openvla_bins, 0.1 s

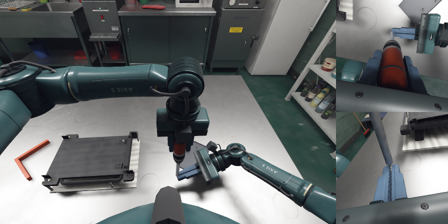R 43 222 560, -93 36 1, -26 -67 69, 2. L 31 92 430, 0 72 70, 100 -2 2, 34. Base. Head 0 44. Camera 1382, 0 -72 -69

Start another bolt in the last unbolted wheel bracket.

128 128 128 126 126 130 10 128 129 128 128 128 128 56 128 128 128 128 128
